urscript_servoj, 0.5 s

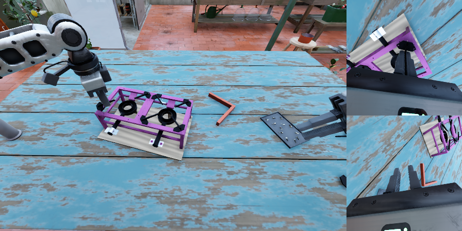R joints 27 99 -43 104 142 -71 19, 326 -354 145, 1 70 -71, 45 63 63, 20. L joints 82 50 -80 102 86 -94 -9, 450 223 132, 1 -2 -100, 87 49 0, 2. Torso joints 349. Base. Head 0 50. Camera 117 0 458, 64 0 -77, 0 -100 0
servoj([0.4683, 1.7278, -0.7555, 1.8102, 2.4737, -1.2465, 0.3386]) # right
rq_move(208) # right
servoj([1.4348, 0.8784, -1.3990, 1.7863, 1.5066, -1.6414, -0.1599]) # left
rq_move(250) # left
set_torso([0.349])
set_base([0.000, 0.000, 0.0000])
set_head([-0.0010, 0.8712])

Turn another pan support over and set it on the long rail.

servoj([0.3584, 1.9298, -0.8762, 1.8292, 2.3152, -1.0846, 0.8192]) # right
servoj([1.4210, 0.8782, -1.4095, 1.7854, 1.4873, -1.6315, -0.1648]) # left
rq_move(255) # left
set_base([0.000, 0.000, 0.0002])
